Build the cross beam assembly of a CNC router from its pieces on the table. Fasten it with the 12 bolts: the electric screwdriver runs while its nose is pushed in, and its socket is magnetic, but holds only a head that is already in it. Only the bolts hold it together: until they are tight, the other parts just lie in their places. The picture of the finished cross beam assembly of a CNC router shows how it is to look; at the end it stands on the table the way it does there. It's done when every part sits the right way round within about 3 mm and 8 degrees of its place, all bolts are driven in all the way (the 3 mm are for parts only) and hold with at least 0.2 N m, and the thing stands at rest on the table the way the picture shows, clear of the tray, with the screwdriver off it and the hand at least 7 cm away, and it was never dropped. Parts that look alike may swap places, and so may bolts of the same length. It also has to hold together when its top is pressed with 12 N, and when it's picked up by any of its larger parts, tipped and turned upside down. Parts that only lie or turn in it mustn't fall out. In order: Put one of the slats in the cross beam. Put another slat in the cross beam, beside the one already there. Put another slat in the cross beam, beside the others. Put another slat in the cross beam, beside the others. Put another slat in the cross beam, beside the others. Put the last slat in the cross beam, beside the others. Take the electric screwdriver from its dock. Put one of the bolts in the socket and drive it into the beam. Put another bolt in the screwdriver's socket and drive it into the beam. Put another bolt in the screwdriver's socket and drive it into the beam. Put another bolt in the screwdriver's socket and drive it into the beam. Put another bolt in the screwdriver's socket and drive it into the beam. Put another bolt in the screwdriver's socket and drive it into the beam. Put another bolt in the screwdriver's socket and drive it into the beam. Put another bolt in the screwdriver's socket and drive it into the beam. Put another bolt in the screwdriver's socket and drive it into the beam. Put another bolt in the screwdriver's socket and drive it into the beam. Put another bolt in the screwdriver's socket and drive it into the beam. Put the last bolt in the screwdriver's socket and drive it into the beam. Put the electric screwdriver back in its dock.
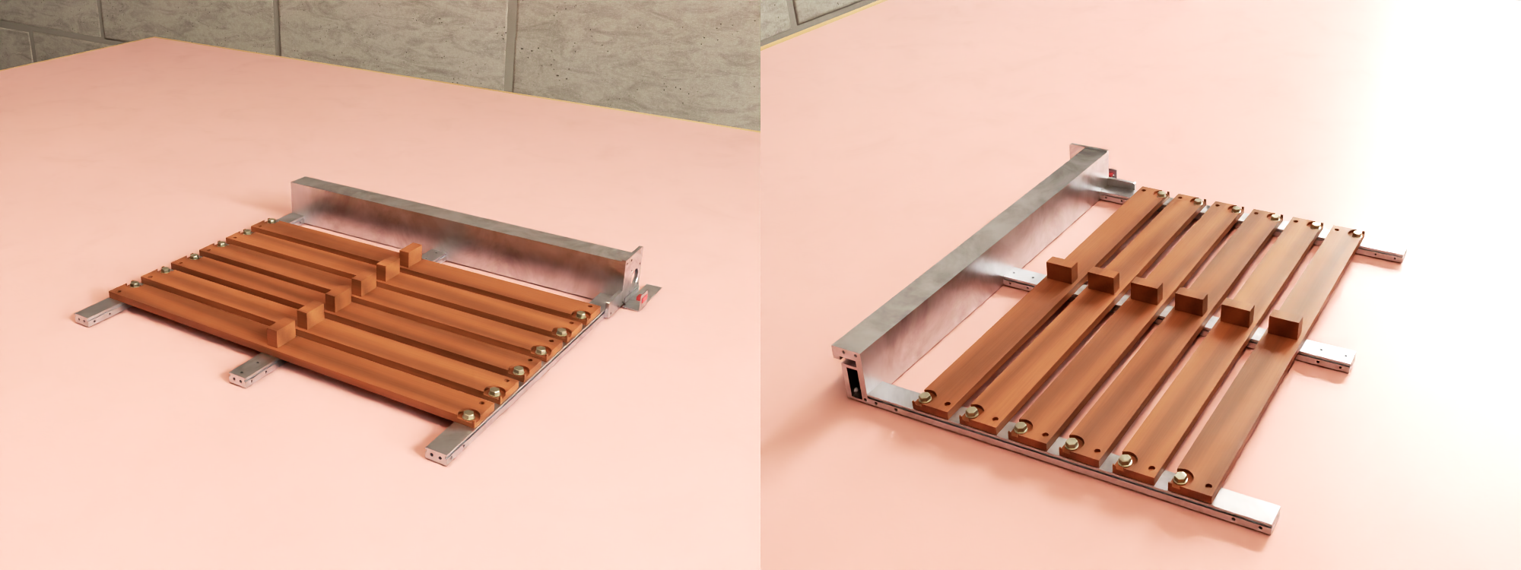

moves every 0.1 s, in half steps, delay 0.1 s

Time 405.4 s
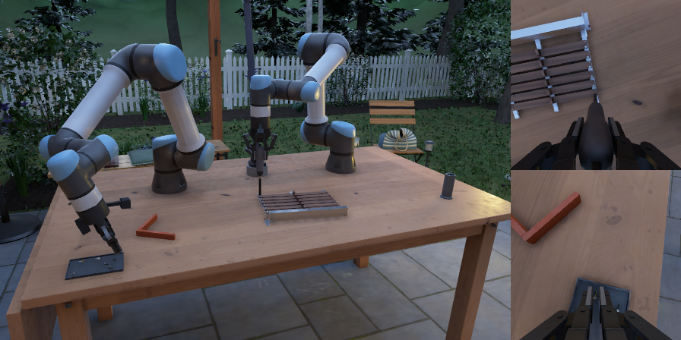C519 R404645490530594518554499416007 L506611609500600498400500500034

hold
L498500499
L501500498
hold
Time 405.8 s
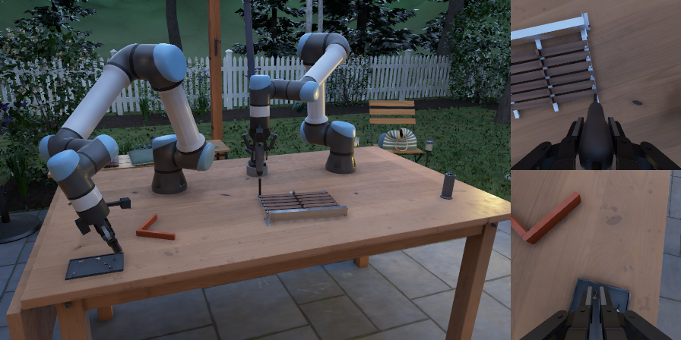C519 R404645490530594518554499416007 L506611609501600497400501500034

hold
L500502500
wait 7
L500500500
hold
hold
hold
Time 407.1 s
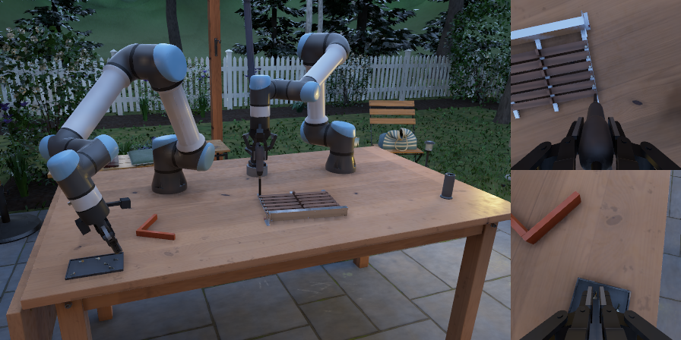C519 R404645490530594518554499416007 L506611609501600498400501500034

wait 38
L500502500
R500502500500498500500 L500504500
R500508500500496500500 L500506500
R500516500500494500500
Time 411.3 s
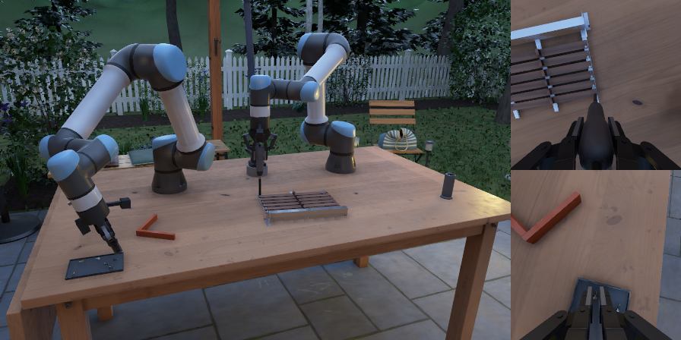C519 R404645490529594518554499416007 L506611609501600498400501500034

R500520500500492500500 L500506500
R499520502500492500500 L502508501
R499516502 L502510501
R500512500
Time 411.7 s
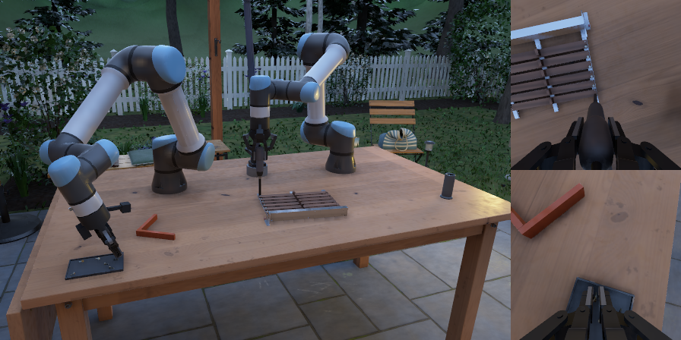C519 R404649490529594520558499419007 L506612609501600498400501500034

R500506500 L502508501
R500504500 L502510501
R500504500
R500504500 L500508500
